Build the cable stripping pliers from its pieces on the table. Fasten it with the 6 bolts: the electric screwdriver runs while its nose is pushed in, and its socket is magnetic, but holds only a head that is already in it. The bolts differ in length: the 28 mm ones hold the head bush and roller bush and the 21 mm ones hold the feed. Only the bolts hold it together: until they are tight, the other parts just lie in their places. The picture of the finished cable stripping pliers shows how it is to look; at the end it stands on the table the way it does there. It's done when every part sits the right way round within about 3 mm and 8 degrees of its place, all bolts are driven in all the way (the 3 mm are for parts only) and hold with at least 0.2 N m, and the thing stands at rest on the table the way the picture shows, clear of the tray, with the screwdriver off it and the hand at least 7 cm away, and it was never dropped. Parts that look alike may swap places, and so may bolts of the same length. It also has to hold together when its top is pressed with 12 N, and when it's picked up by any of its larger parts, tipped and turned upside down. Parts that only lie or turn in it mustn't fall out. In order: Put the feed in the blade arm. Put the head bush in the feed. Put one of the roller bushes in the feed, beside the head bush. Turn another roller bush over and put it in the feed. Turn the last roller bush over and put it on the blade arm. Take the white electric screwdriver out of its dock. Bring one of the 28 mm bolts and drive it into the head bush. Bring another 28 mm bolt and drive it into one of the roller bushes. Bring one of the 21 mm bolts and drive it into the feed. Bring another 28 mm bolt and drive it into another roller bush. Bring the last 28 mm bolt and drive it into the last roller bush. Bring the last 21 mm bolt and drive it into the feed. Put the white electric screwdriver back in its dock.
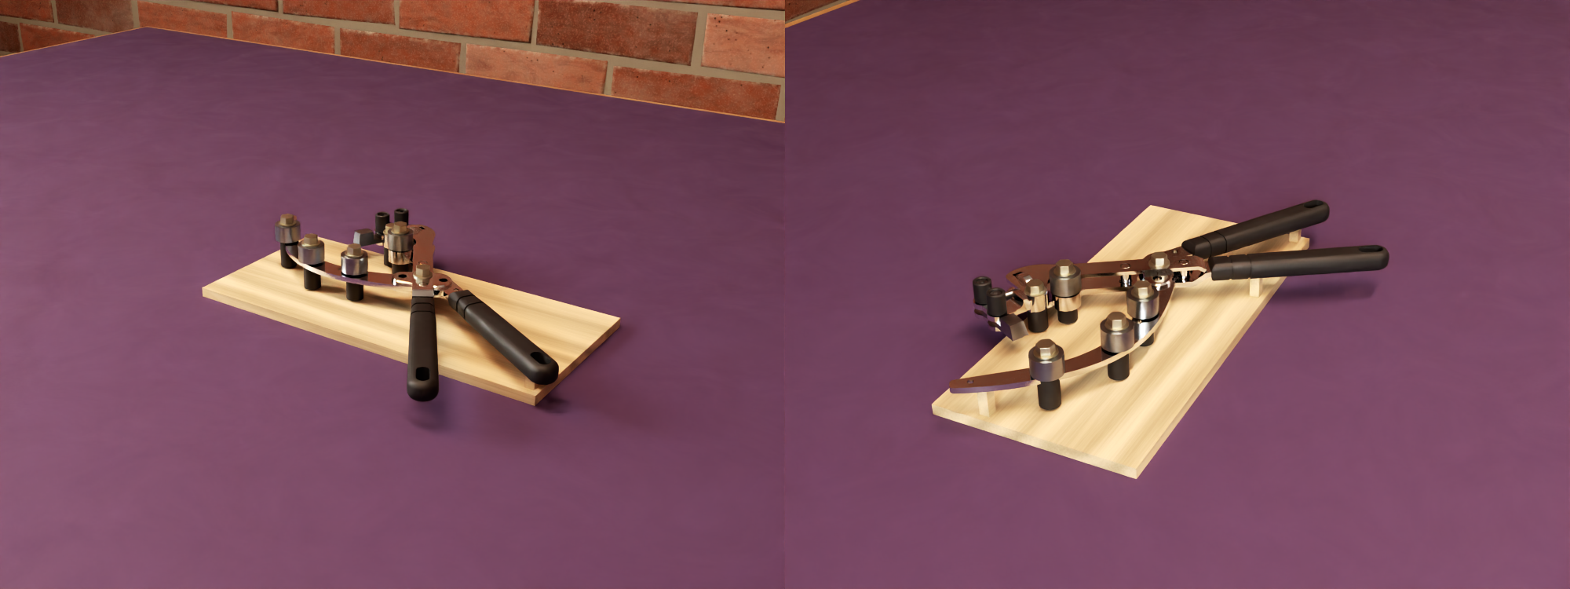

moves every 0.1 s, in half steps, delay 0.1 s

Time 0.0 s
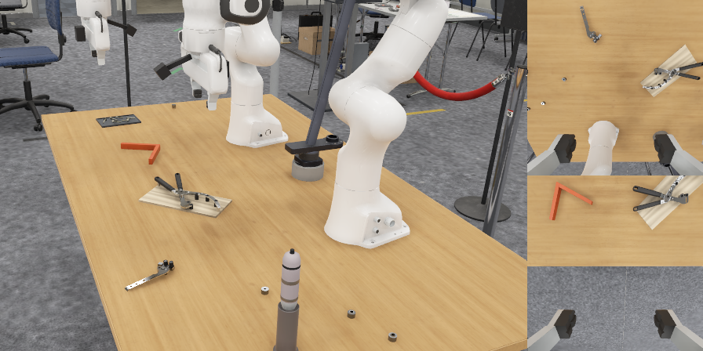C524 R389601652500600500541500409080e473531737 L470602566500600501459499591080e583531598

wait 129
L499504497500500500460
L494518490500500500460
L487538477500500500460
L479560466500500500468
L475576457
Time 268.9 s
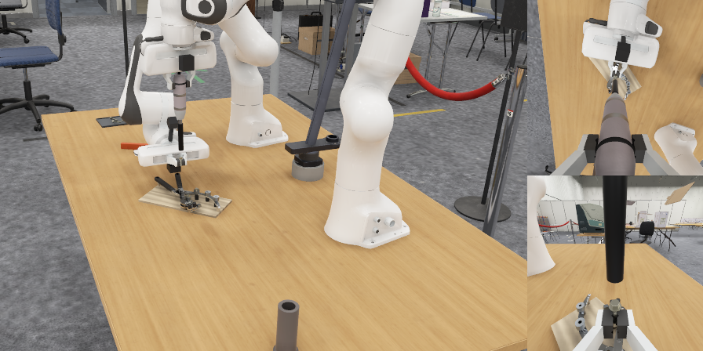C524 R448665625541501409409501459004e445553714 L448611625500600501582499557032e560528595

hold
hold
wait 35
L500504500
L500514500
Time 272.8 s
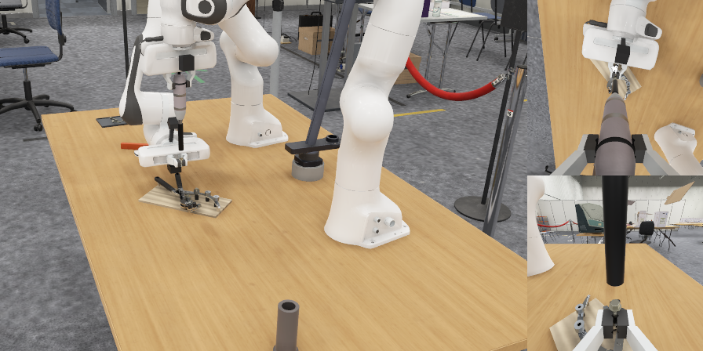C524 R448665625541502409409501459004e445553714 L448611625500600501582499557032e560528595

L500522500
L498522499
L500518500
L500514500
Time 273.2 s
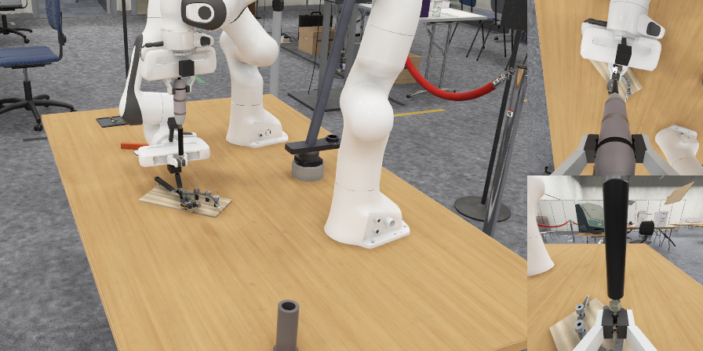C524 R448665625541502409409501459004e445553714 L448615625500600501582499557032e558528595

L500510500
L500508500
L500510500
L500512500
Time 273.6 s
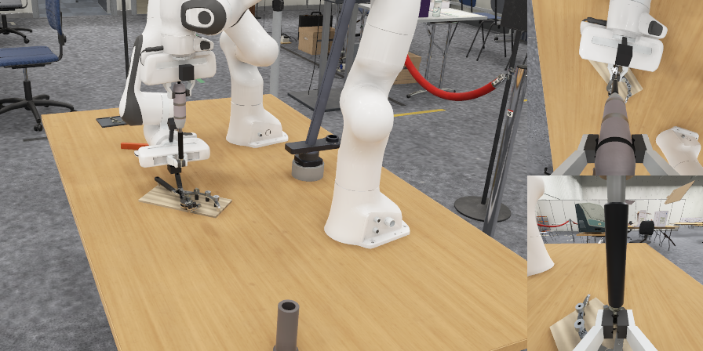C524 R448665625541502409409501459004e445553714 L448617625500600501582499557032e558528595

L500512500
L503514499
L503514499
R500494500
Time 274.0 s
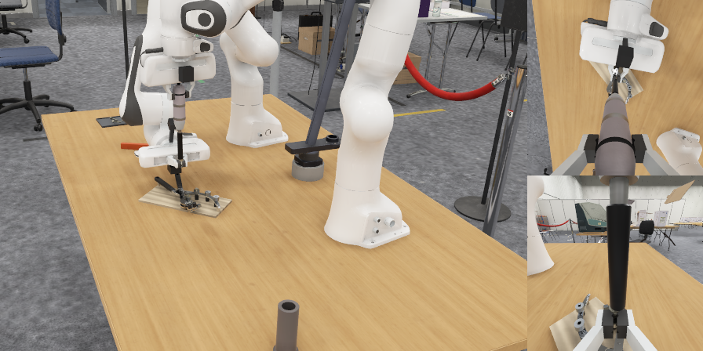C524 R448665625541502409409501459004e445553714 L448619625500600502582499557032e557528595

hold
L501504498
L501500498
hold
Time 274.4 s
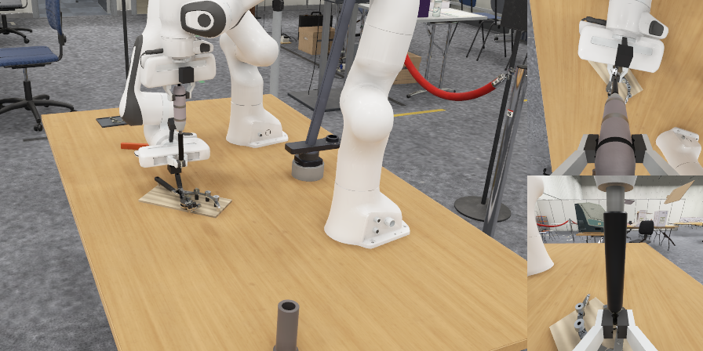C524 R448665625540502409409501460004e445553714 L448619625501600502582499557032e557528595

L500502500499500502500
L500502500
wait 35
R500500500500500500520
hold
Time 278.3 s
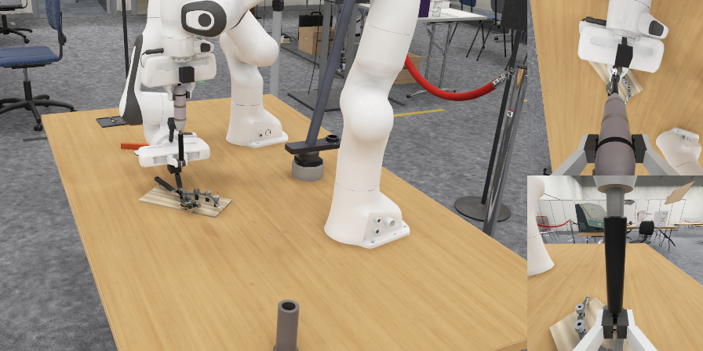C524 R448665625541502409409501459004e445553714 L448619625500600502582499557032e557528595

hold
hold
hold
R499500502
R495500509
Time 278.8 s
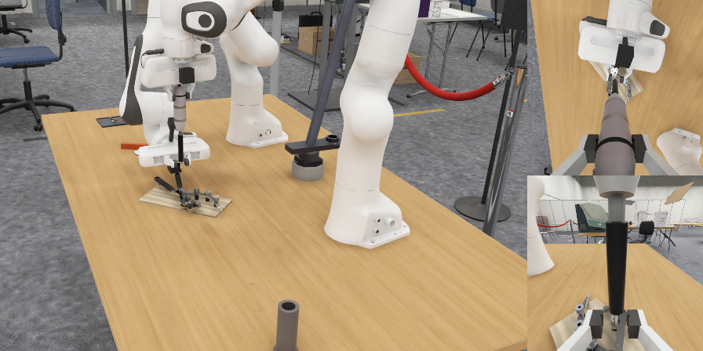C524 R448665625541502409409501459024e445553714 L448619625500600501582500557032e557528595

R488500523
R479504534504502502500
R472510540512506504500
R466518534523512508482
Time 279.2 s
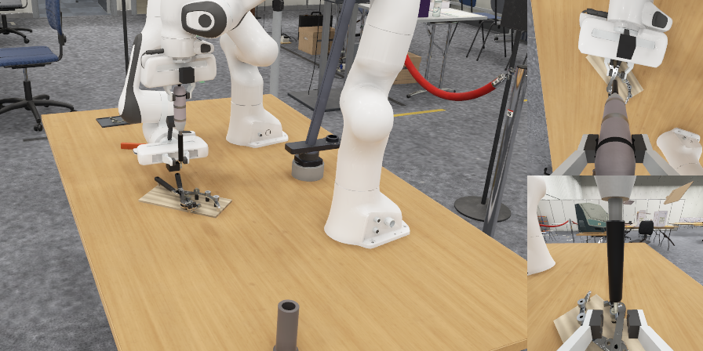C524 R446665629540503408408501460024e445552716 L448619625500600501582500557032e557528595

R463528523533518511500
R467534512536520513500 L500506500
R468536508533522511500 L499522502
R477536506525518509500 L499538502
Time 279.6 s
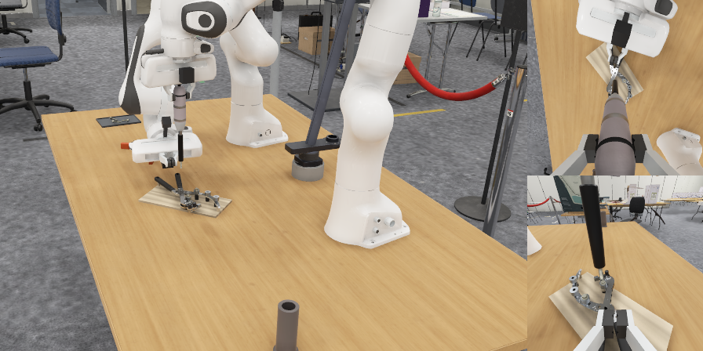C524 R439670635529524407404502471001e449547718 L448619625499600501582500557032e557528595

R486544504517512507500 L496550503
R495544502 L496552503
R499534502 L499546502
R500520500 L499532502
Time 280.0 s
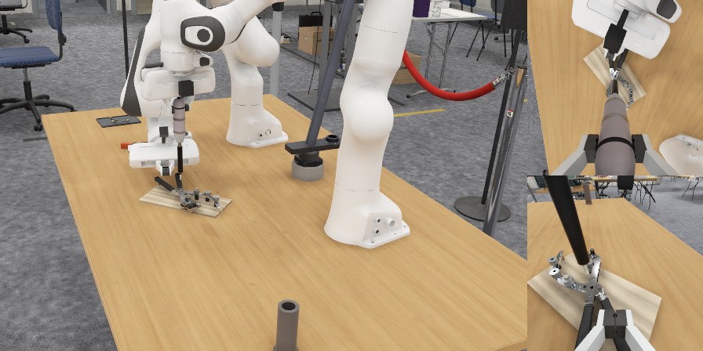C524 R436679636519536409402501479001e449549715 L447629626500600501582499557032e552529595

R500512500 L499522502
R500508500 L500516500
L502510501
L500504500
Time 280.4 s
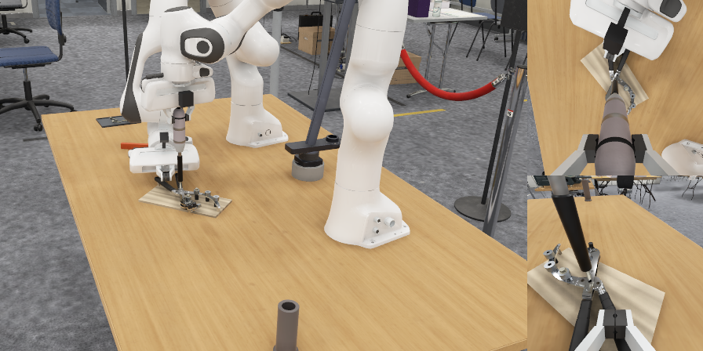C524 R436682636519536409402501480001e447552714 L447635626500600501582500557032e549529595

L500500500
hold
hold
hold
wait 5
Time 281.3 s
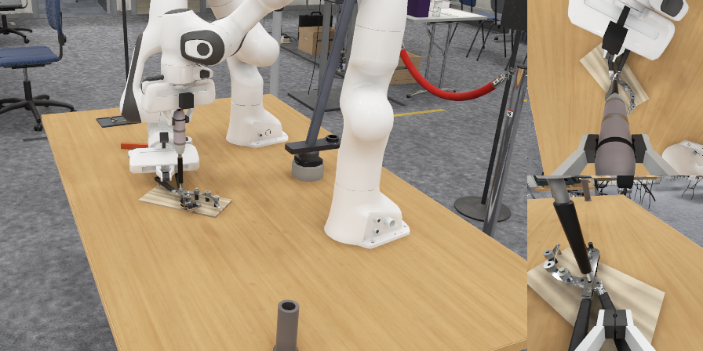C524 R436682636519536409402501480001e447552714 L447636626500600501582500557032e548529595

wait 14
L500500500
L502502501
L502504501
hold
L500504500
L500504500
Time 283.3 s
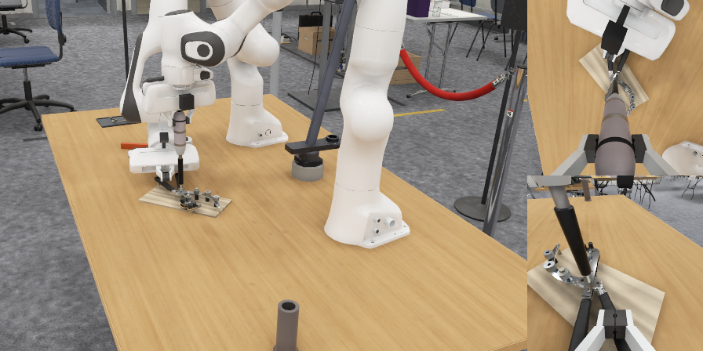C524 R436682636519536409402501480001e447552714 L447637626500600501582500557032e548529595

L500506500
L500508500
L502510501
L500498500
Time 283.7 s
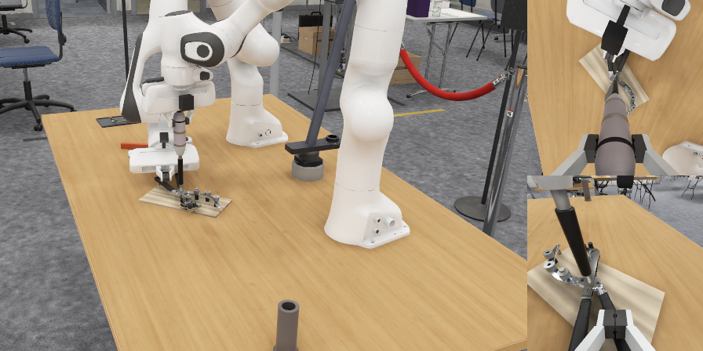C524 R436682636519536409402501480001e447552714 L447637626500600501582500557032e547529595

hold
hold
hold
hold
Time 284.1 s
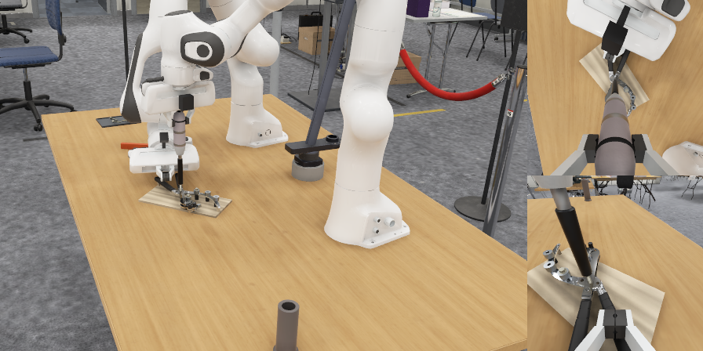C524 R436682636519536409402501480001e447552714 L447637626500600501582500557032e548529595

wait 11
L500500500
L500498500
L500494500
L503494499
hold
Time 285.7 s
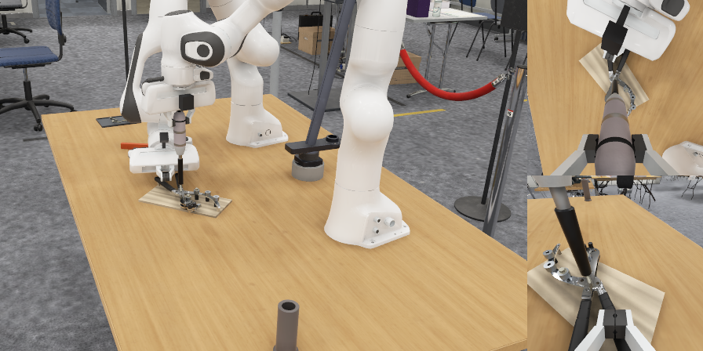C524 R436682636519536409402501480001e447552714 L447637626500600501582500557032e548529595

hold
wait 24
L500500500
L500504500
L500506500
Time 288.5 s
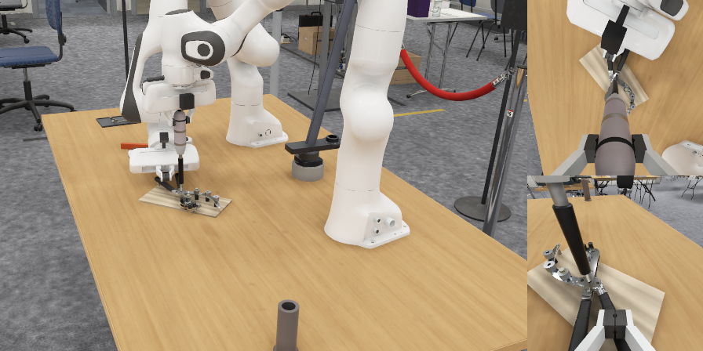C524 R436682636519536409402501480001e447552714 L448636626500600501582500557032e548529595

L500504500
L500504500
L500504500
L500504500
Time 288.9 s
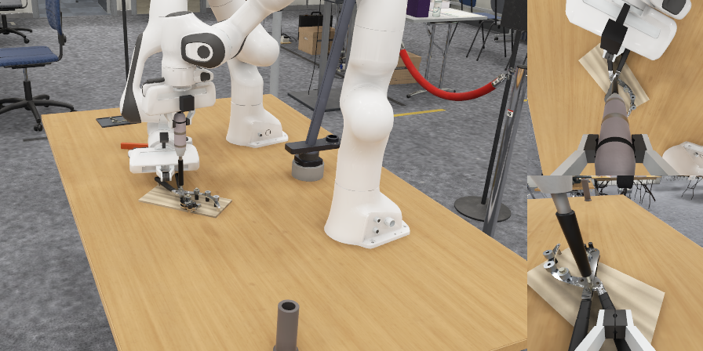C524 R436682636519536409402501480001e447552714 L448638626500600501582500557032e548529595

L500504500
L500506500
L500504500
L500504500
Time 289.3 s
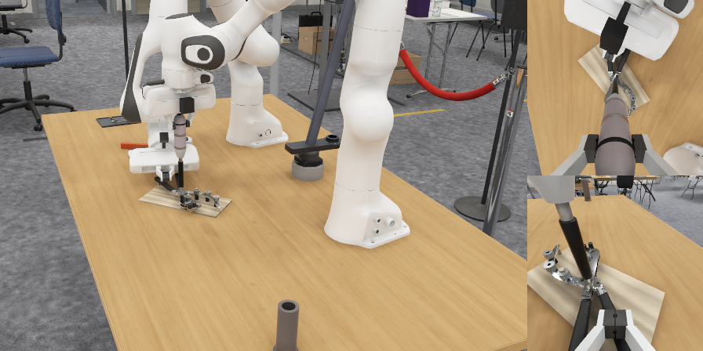C524 R436682636519536409402501480001e447552714 L448639626500600501582500557032e547529595

L500504500
L500506500
L500504500
L500504500
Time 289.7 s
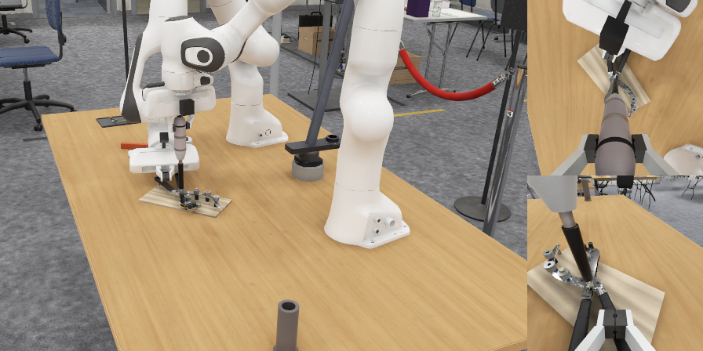C524 R436682636519536409402501480001e447552714 L448641626500600501582500557032e546530595

L500498500
hold
hold
hold
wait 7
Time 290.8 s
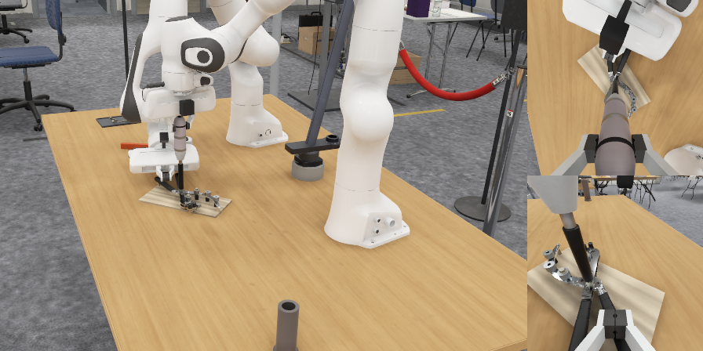C524 R436682636519536409402501480001e447552714 L448641626500600501582500557032e546530595

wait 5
L500500500
L500504500
L500508500
L500510500
L500510500
hold
hold
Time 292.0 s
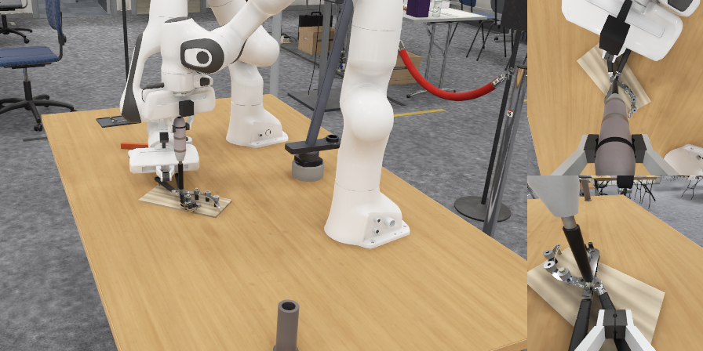C524 R436682636519536409402501480001e447552714 L447641626500600501582500557032e545530595

L503508499
hold
hold
L500508500
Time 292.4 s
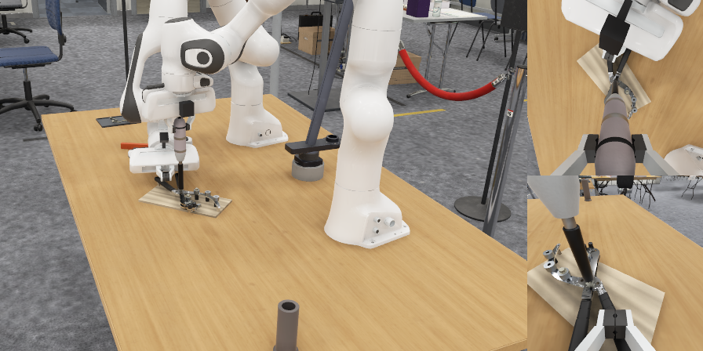C524 R436682636519536409402501480001e447552714 L448641626500600501582500557032e545530595

L500510500
hold
hold
hold
